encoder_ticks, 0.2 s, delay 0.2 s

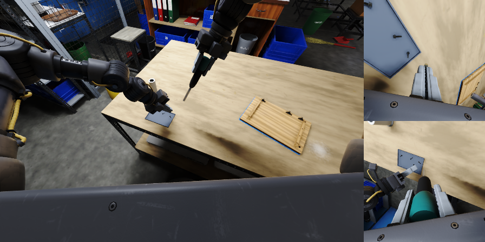R joints 125 22 -117 93 -50 42 -9, 539 -93 281, -10 37 -92, 2 -93 -38, 36. L joints 98 26 -118 110 -30 -6 11, 514 42 75, 15 -54 -83, 30 -77 56, 2. Torso joints 650. Base. Camera 121 -3 572, 54 -3 -84, -5 -100 0
3465,2294,717,3110,1474,2527,1941,36,3166,2344,706,3305,1703,1982,2169,2,650,0,0,2048

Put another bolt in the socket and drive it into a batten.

3467,2294,712,3115,1482,2525,1945,1,3138,2371,685,3315,1842,1959,1659,0,653,0,0,2048
